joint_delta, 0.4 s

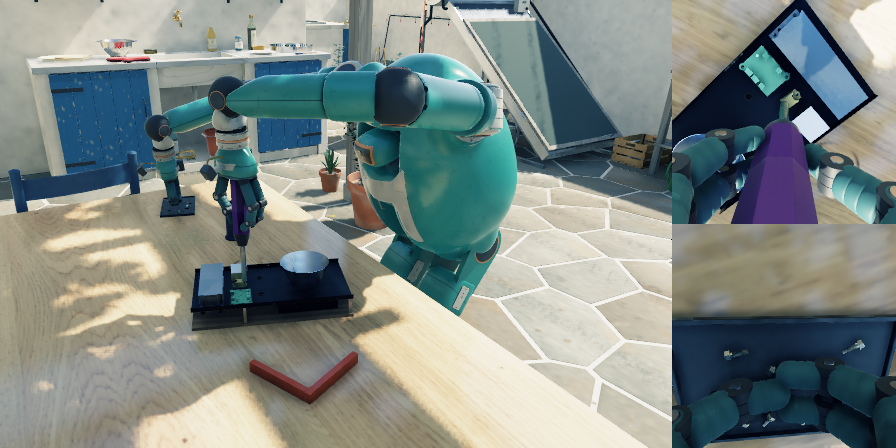R joints 69 72 -54 69 81 -87 118, 525 -478 14, -12 -8 -99, -25 -96 11, 0, tips 0 -5 129, 12 4 130, -12 3 130. L joints 117 52 -86 84 -75 86 -9, 551 118 186, -3 0 -100, 43 -90 -1, 22, tips 0 19 145, 12 -21 146, -12 -20 146. Torso joints 423. Base. Camera 892 1031 590, -48 -78 -39, -86 52 1

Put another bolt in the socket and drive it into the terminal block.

R500499500499500500500500t500503498i500498499m500498499 L497498499499498497500485t500485494i500513495m500512496
